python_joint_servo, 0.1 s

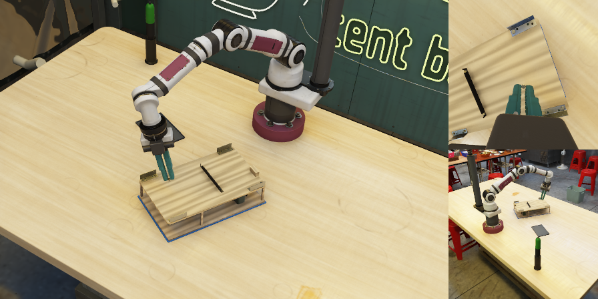R joints 16 54 58 -12 88 -81, 501 -85 125, -4 25 -97, 56 -79 -23, 6. Camera 1498 624 1301, -66 -36 -66, -52 85 5
arm.servo_j([0.280, 0.949, 1.018, -0.206, 1.536, -1.416])
arm.gripper.move(0.006)

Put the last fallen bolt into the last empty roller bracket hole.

arm.servo_j([0.194, 0.979, 0.956, -0.224, 1.445, -1.542])
arm.gripper.move(0.000)
